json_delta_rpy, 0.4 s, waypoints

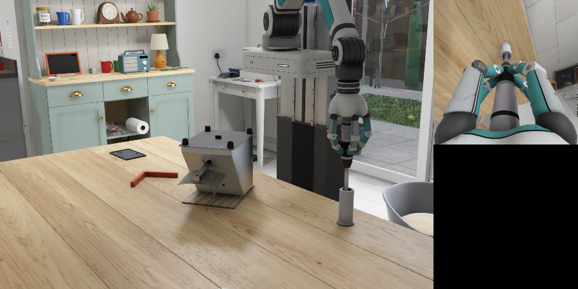R 310 560 217, -1 1 -100, -18 98 1, 25, tips 0 -21 146, 20 -7 146, 12 17 146, -12 17 146, -19 -6 146. Base. Camera 1339 1481 571, -54 -81 -24, -83 56 -2

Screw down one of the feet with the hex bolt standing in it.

{"arm": {"position": {"x": 1.7, "y": 2.6, "z": 51.5}, "rotation": {"roll": -0.2, "pitch": 0.1, "yaw": 0.0}, "grip": 0.07, "thumb": {"thumb_x": 0.0, "thumb_y": 17.0, "thumb_z": -9.9}, "index": {"index_x": -26.0, "index_y": 10.0, "index_z": -17.0}, "middle": {"middle_x": -16.0, "middle_y": -23.0, "middle_z": -17.0}, "ring": {"ring_x": 14.9, "ring_y": -20.0, "ring_z": -16.0}, "little": {"little_x": 28.0, "little_y": 10.0, "little_z": -19.0}}, "base": {"forward": -0.2, "left": 0.0, "turn_left": 0.0}}
